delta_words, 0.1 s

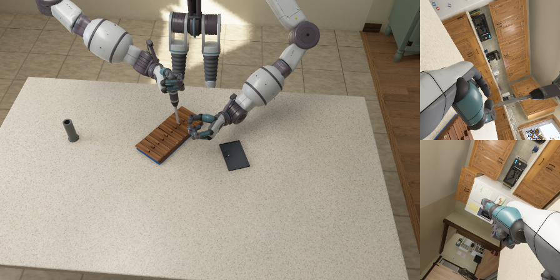R -57 960 1054, 97 -12 -22, -22 -3 -97, 0, tips 85 117 98, 32 44 80, 7 43 72. L -84 1194 1052, -97 -22 -7, -5 -7 100, 1, tips 24 -43 133, 27 -73 136, 9 -54 93. Base. Camera 1376, 1 77 63, 100 -1 0

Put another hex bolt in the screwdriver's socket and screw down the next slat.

R left 11 down 29 away 6 tipaway 1 ccw 7 tipleft 1t498501500i500502496m500504497 L down 1 close 1t500500500i500500500m499500500 B500500500
